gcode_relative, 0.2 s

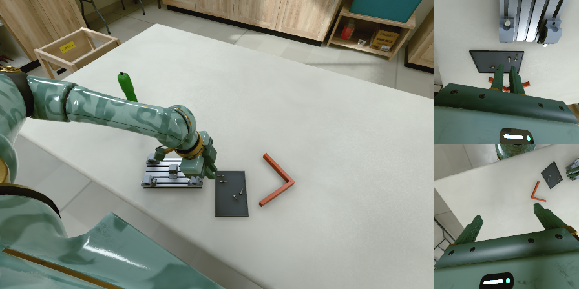R 369 -183 467, 1 0 -100, 0 100 0, 110. L 391 205 80, 19 -31 -93, 94 33 8, 13. Base. Camera 132 38 604, 53 31 -79, 50 -87 0

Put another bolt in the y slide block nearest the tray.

T2 G91 G1 X12.1 Y-10.9 Z-3.8 A-8.5 B-0.8 C8.6 S13.1
